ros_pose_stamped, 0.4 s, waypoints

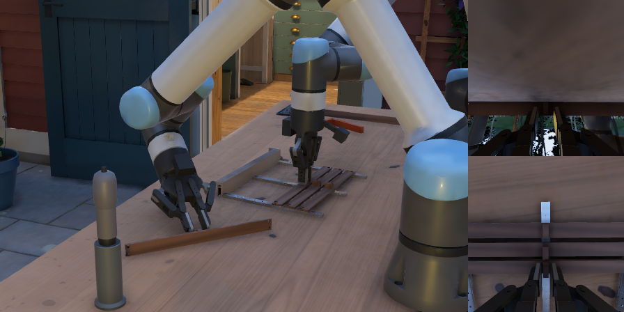R 377 39 40, 0 1 -100, 14 99 1, 15. L 496 373 32, -60 56 -57, -68 -74 0, 24. Camera 13 1418 513, 35 -89 -29, -93 -37 1
right_pose: {position: {x: 0.3767, y: 0.0394, z: 0.0402}, orientation: {x: -0.068, y: -0.998, z: -0.003, w: 0.002}}
right_gripper: {position: 0.0149}
left_pose: {position: {x: 0.4964, y: 0.3728, z: 0.0317}, orientation: {x: -0.826, y: 0.321, z: 0.432, w: 0.171}}
left_gripper: {position: 0.0239}

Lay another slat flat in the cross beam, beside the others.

right_pose: {position: {x: 0.3767, y: 0.0393, z: 0.0410}, orientation: {x: -0.068, y: -0.998, z: -0.007, w: 0.007}}
left_pose: {position: {x: 0.4964, y: 0.3731, z: 0.0273}, orientation: {x: -0.826, y: 0.321, z: 0.430, w: 0.171}}
